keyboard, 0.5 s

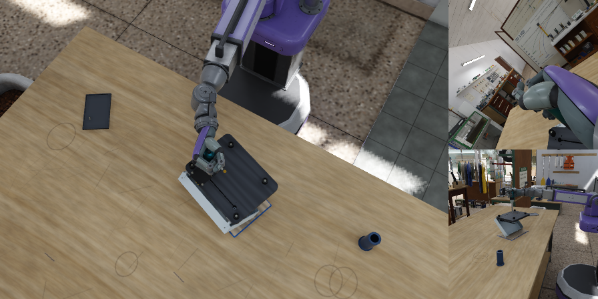R -15 944 343, 69 3 -72, -72 -5 -69, 0, tips 36 65 102, 18 32 74, 6 29 74, -9 26 68, -19 27 69. Base. Camera 1300, -2 92 39, 100 2 0

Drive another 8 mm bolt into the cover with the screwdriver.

> a2 f2 s1
